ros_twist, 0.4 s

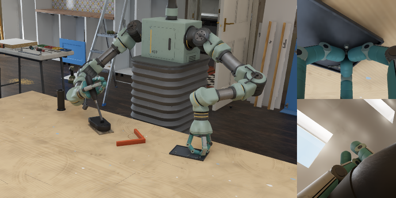R 515 -42 240, 15 86 48, -99 16 1, 20, tips 0 27 135, 9 10 154, -12 6 154. L 435 451 3, 15 15 -98, -96 25 -10, 7, tips 0 11 132, 10 -6 132, -10 -6 133. Base. Camera 1760 1157 689, -77 -57 -29, -60 80 3

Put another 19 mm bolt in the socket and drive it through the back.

right_twist: {linear: {x: 0.001, y: 0.000, z: 0.000}, angular: {x: 0.00, y: 0.00, z: 0.00}}
right_gripper: {position: 0.025}
right_thumb: {thumb_x: 0.000, thumb_y: 0.000, thumb_z: 0.000}
right_index: {index_x: 0.003, index_y: 0.002, index_z: 0.001}
right_middle: {middle_x: -0.003, middle_y: 0.003, middle_z: 0.003}
left_twist: {linear: {x: 0.001, y: 0.000, z: -0.001}, angular: {x: 0.00, y: 0.00, z: 0.00}}
left_gripper: {position: 0.000}
left_thumb: {thumb_x: 0.000, thumb_y: -0.012, thumb_z: -0.009}
left_index: {index_x: -0.018, index_y: 0.010, index_z: -0.011}
left_middle: {middle_x: 0.020, middle_y: 0.011, middle_z: -0.014}
cmd_vel: {linear: {x: 0.000, y: 0.000}, angular: {z: 0.000}}
